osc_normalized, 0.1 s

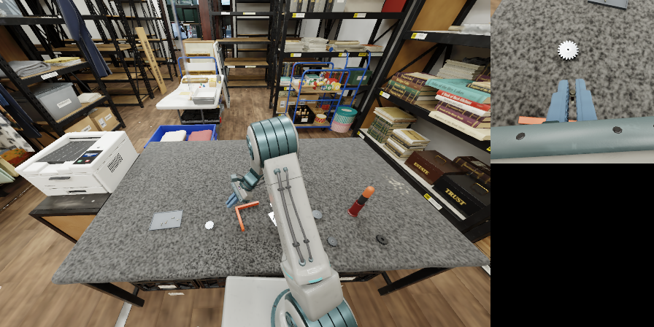R 460 242 115, -26 61 -75, 89 46 6, 8. Base. Camera 8 152 764, 75 2 -66, 3 -100 0

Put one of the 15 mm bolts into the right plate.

[0.002, -0.129, 0.026, 0.075, 0.017, -0.093, 1.00, 0.000, 0.000, 0.000]
